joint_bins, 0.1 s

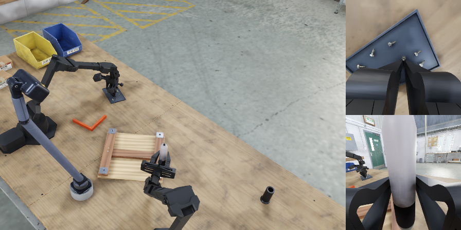R joints 69 -12 154 -133 63 -27, 306 -208 201, 88 47 2, 47 -88 0, 32. L joints 7 33 82 0 65 134, 543 406 15, 0 0 -100, -80 -59 0, 2. Camera -453 -778 1339, 59 43 -69, 66 -74 10

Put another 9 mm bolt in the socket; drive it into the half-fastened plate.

127 128 128 128 128 128 83 128 128 128 128 128 128 0
